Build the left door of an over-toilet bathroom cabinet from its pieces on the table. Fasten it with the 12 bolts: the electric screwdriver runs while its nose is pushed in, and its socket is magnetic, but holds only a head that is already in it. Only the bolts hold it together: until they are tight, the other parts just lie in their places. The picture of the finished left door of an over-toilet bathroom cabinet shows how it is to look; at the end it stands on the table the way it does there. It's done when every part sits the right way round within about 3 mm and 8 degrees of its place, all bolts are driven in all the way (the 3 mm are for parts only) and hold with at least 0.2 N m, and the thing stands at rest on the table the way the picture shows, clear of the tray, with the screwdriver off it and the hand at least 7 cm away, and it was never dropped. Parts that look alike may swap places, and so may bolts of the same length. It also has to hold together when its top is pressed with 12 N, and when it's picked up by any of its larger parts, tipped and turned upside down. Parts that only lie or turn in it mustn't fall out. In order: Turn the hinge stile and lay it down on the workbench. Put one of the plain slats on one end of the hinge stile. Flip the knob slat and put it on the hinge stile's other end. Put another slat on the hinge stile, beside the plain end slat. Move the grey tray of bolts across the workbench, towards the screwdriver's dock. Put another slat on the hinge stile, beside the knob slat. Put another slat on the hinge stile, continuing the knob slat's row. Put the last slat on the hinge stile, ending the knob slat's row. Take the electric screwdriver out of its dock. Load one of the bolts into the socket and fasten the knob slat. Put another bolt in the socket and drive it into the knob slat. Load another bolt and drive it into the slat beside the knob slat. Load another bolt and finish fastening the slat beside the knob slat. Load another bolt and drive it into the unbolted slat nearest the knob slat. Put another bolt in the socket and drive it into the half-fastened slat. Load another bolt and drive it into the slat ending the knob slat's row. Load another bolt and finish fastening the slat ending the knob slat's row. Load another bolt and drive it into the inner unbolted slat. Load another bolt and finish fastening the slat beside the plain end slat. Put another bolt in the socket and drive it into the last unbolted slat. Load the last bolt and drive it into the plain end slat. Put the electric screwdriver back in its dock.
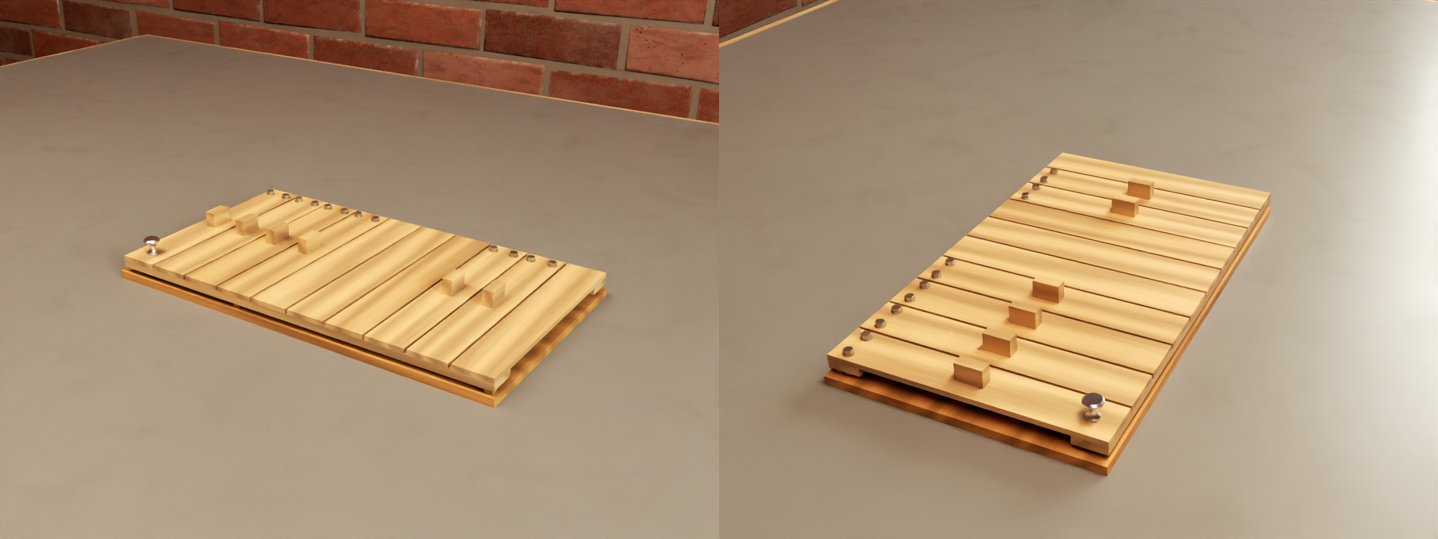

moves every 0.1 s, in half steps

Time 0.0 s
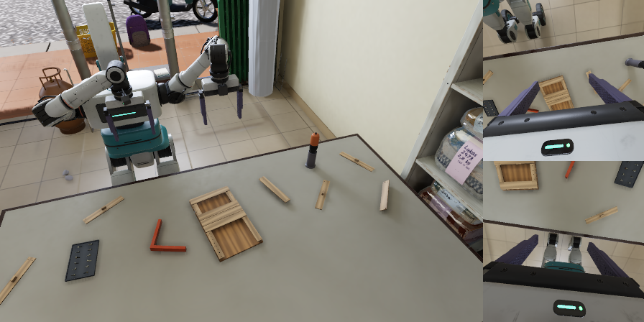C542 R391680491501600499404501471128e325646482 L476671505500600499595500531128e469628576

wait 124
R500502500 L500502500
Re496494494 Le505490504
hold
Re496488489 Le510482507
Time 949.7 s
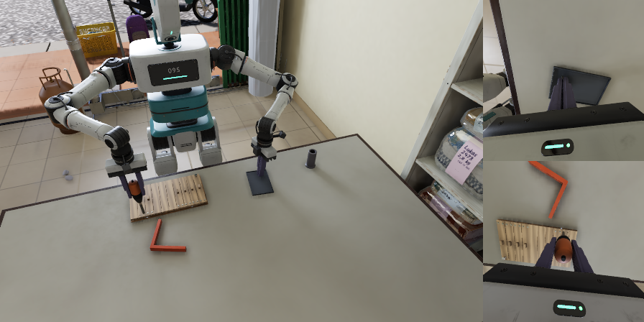C542 R396715446501600499404501472037e333646487 L515747506492600496552501415002e548672578

R500504500 L501476498
R500506500 L497468497498502499500
R500506500 L490464494497510501500
R499508502 L479468487498522506500
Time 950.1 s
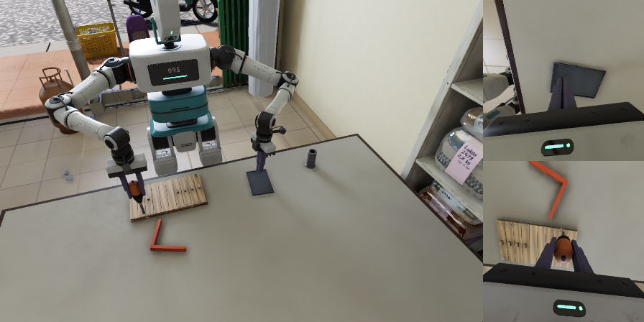C542 R396716446501600499404501472037e333646487 L515741505491599495549500413002e548670578

R497510501 L460476476494540510500
R498510499 L442484466488556514500
L425492461483570517500e487508467
L416498456479578520500
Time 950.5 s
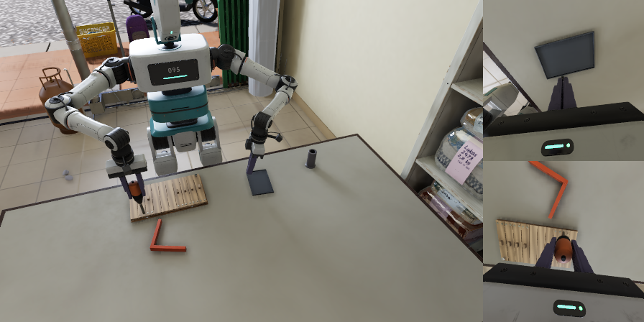C542 R396716446501600499404501472037e333647487 L500737497477597493503494400002e546671572

R499510502 L415498453475580520500
L415496453469580518500
L413492453465578518500
R498508499 L412494452461576517500
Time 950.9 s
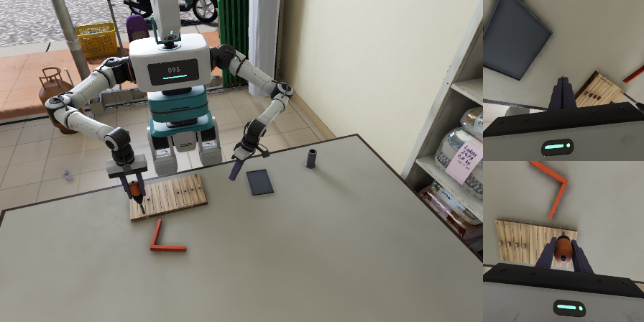C542 R396717446501600499404501472037e333647487 L481736487458590491449468420002e541676563

L408494455457574517500
L407494458455574516500
L409494459451572515500
L408492461448568516500
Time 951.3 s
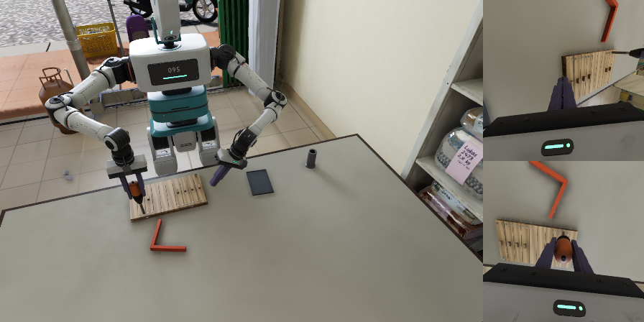C542 R396717446501600499404501472037e333647487 L460735478442580489424441474002e533682554

L408490461444566516500
R498510499 L407490463440564515500
L406492465438560514500
L408494466436556515500
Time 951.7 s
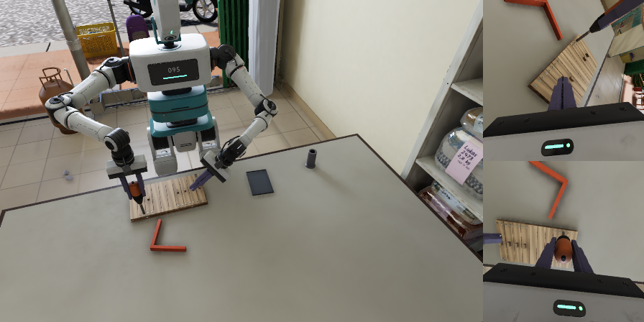C542 R396717446501600500404501472037e333647487 L440733470427567487434435538002e522688547

L408492466432554514500
L409490464428550512500
R497510501 L410490466426546513500
L413492470428542512500
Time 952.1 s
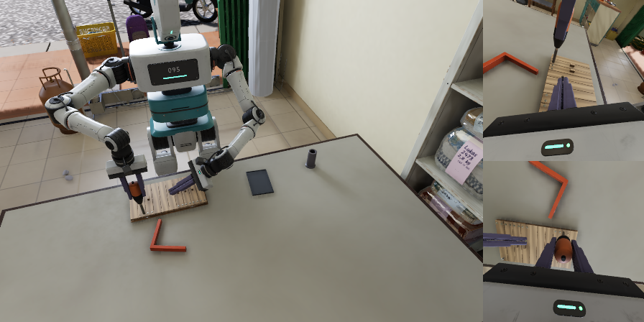C542 R396717446501600499404501472037e333647487 L422731463416553485460459582002e508694542

L420496474435536511500
L425504477445528508500
L431512483461518506500
L437516486477510504500
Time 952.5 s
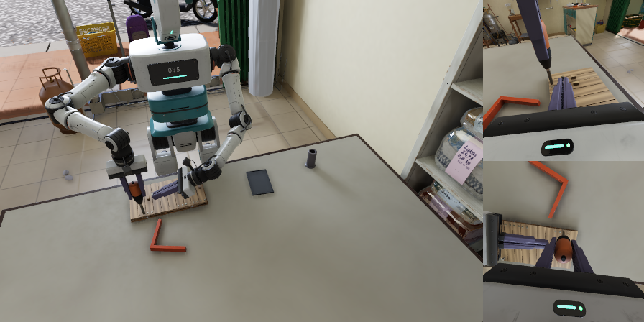C542 R396717446501600499404501472037e333647487 L403732458410540486483496598002e494697537

R497510501 L442520488489504500500
L446524489
L454526492
R498510499 L464524492
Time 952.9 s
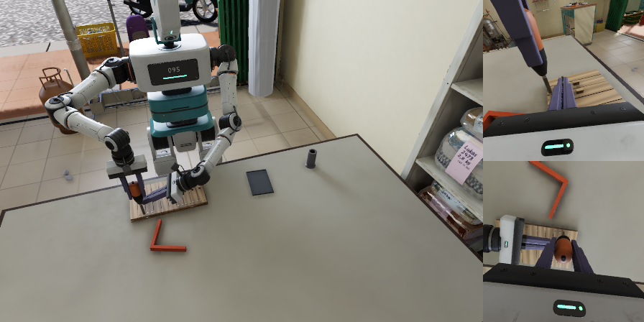C542 R396717446501600499404501472037e332647487 L392737457409540486484499599002e482696534

L476520495
R499510502 L486516497
R499510502 L494512498500500500500
L496506499
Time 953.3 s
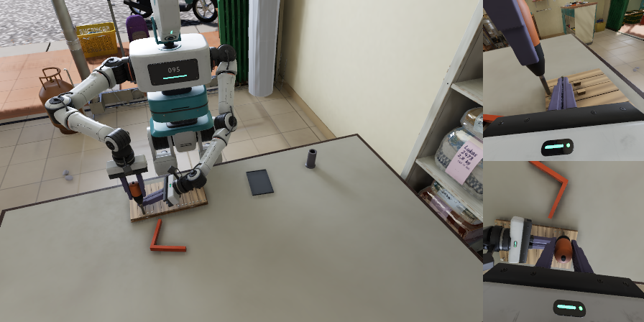C542 R396717446501600499404501472037e333647487 L389740456409540485484499599002e477695533

hold
hold
hold
hold
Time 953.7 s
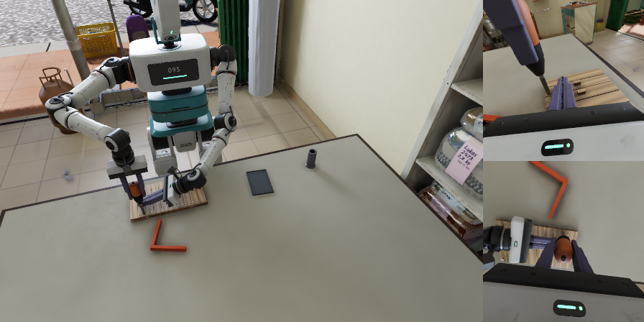C542 R396717446501600499404501472037e333647487 L389740456409540485484499599002e477695533

hold
hold
L500502500
L500506500
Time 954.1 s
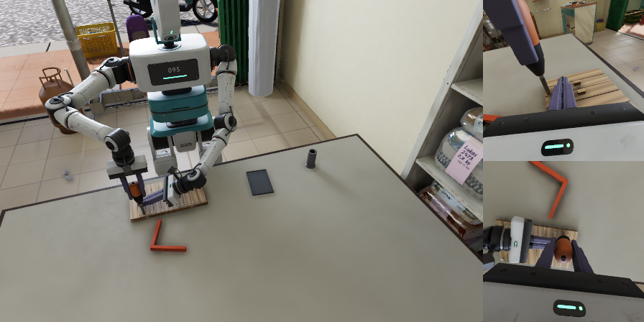C542 R396717446501600499404501472037e333647487 L389740456409540485484499599002e477695533

L500508500
L500508500
L500508500
hold
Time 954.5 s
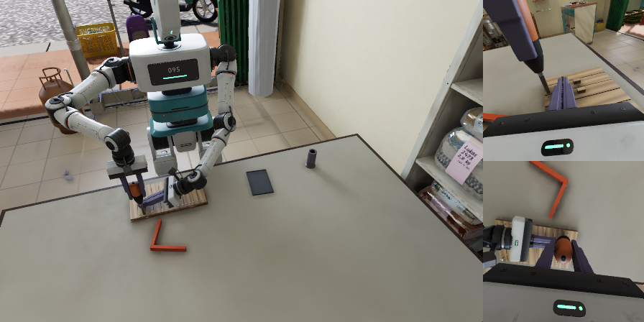C542 R396717446501600499404501471037e333647487 L389741456409539485484499599002e476695533

R498508499500500500500
hold
hold
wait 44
R500506500
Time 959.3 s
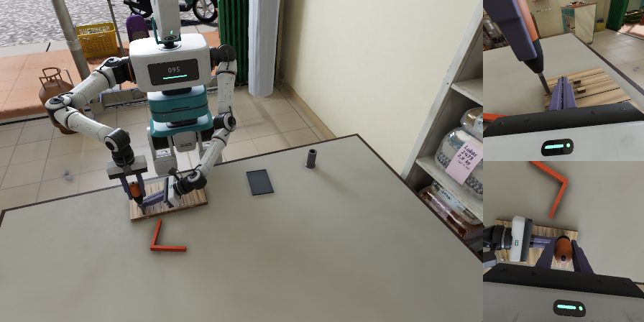C542 R396717446501600499404501471037e333647487 L389741456409540485484500599002e476695533

R500504500
R500500500
R500494500
R500488500
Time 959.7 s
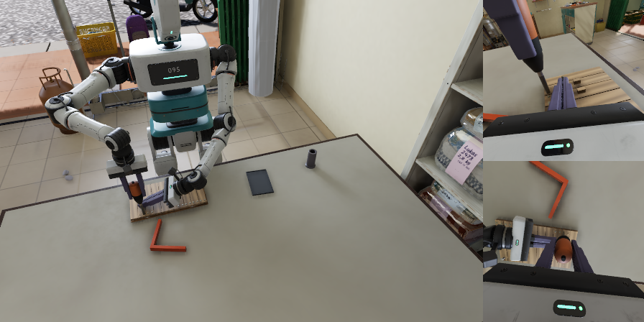C542 R396717446501600499404501471037e333647487 L389741456409539485484499599002e476695533

R500476500
R502460501 L501504498
R501450503
R507442505500498500500 L501502498
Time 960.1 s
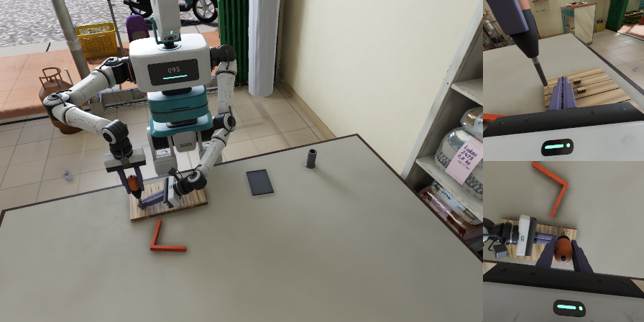C542 R396708446501600499404501471037e332644487 L389741456409539486484499599002e476694533

R519438507500496500500 L501496498
R538448519500494500500 L508490501500498500500
R560466533500492500500 L521484506499496502500
R574480540500488500500 L542484513499492504500
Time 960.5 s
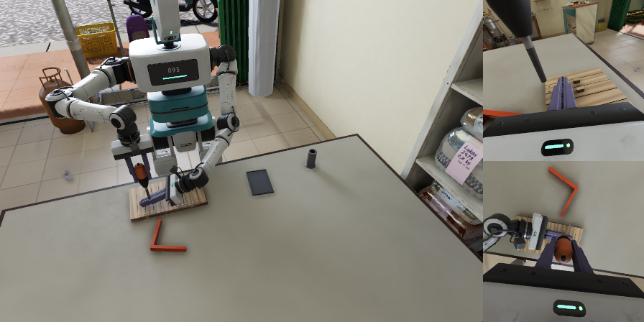C542 R406699452501600499406501466037e337639486 L393739457410539483482500598002e480696535

R582488543500486500500 L564486519498488506500
R585488545500488500500 L578492525497486507500
R585486545500488500500 L588496529499486508500
R585486545501486498500 L590498529499486508500
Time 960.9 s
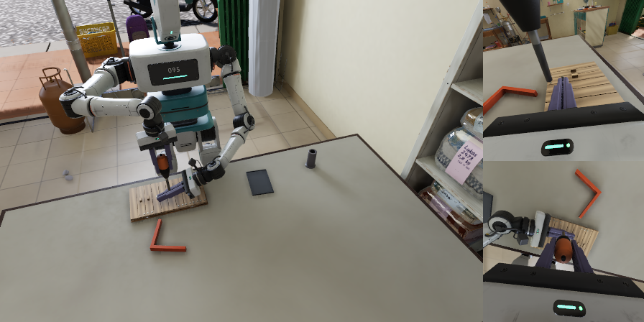C542 R425696461501600499410500456037e351638483 L411738462411535473471500596002e497704547

R584490544501486498500 L590496529497486507500e558526575
R576492541500488500500e565488500 L590494527497484507500
R568490536500490500500 L590496529497484507500
R554490528501492498500 L588498529496486509500
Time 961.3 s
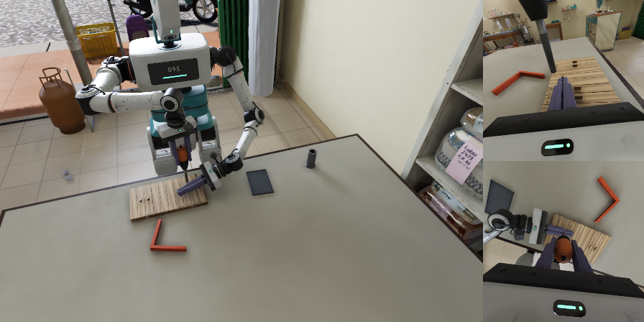C542 R439694469501600500414500449037e366636483 L428737468413531462460500592002e510708564

R536494519 L585500525498486510500
R522496511498498499500 L574496519499488508500
R512498507 L554492515499492504500
L535492510499494502500
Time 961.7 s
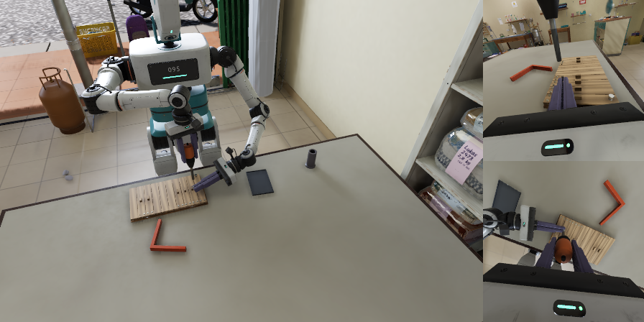C542 R445694472501600499415500447037e371635483 L445736473415526454452499588002e517708576

R502498501 L516494504
hold
R500498500
L500500500
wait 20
R500500500
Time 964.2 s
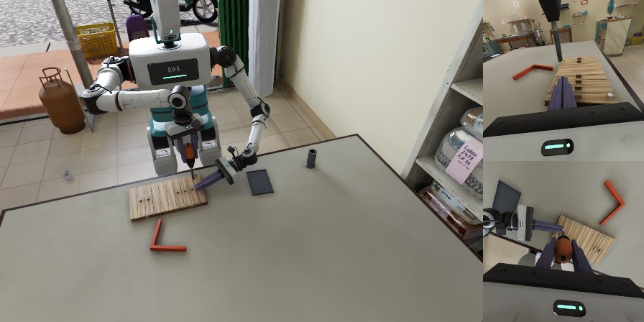C542 R445694472501600499415501447037e371635483 L446735473415525453451499587002e518707577

R502510501
R502520501
R501532503
R501536503
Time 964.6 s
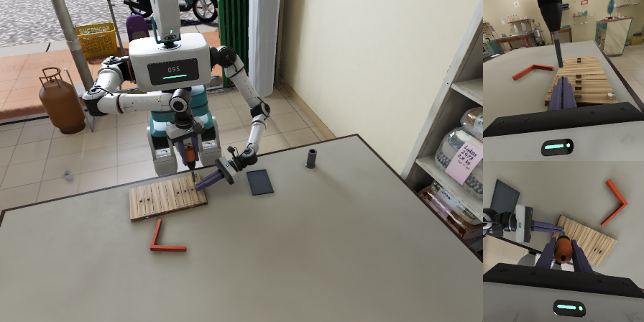C542 R446699472501600499415501447037e371638483 L446735473415525453451499587002e518707577

R500530500
R501518498
R502508501
R502504501
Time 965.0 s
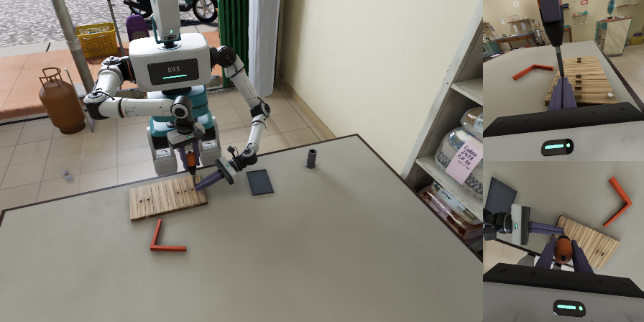C542 R446704472501600499415501447037e371640483 L446735473415525453451499587002e518707577

hold
hold
L500496500
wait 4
R498502499
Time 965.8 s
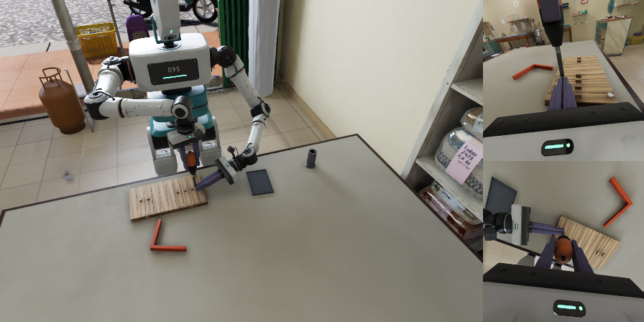C542 R446704472501600499415501447037e371640483 L446735473416526453451499587002e518707577

hold
R501502498
R502502501500510500500
R504502501500526500500
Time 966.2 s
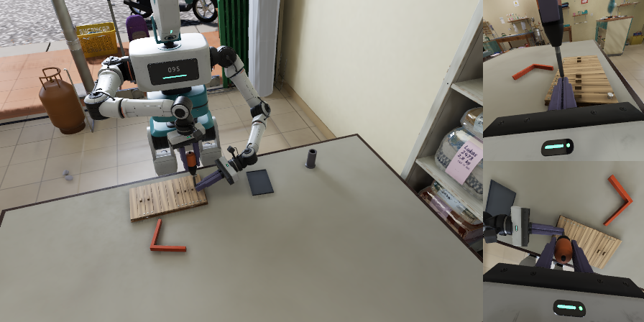C542 R446704472501600499412501452037e371640483 L446735473416526453451499587001e518707577

R503500503500532500500
R500500504500534500500
R497502503501534498500
R496502500501534498500 L500498500
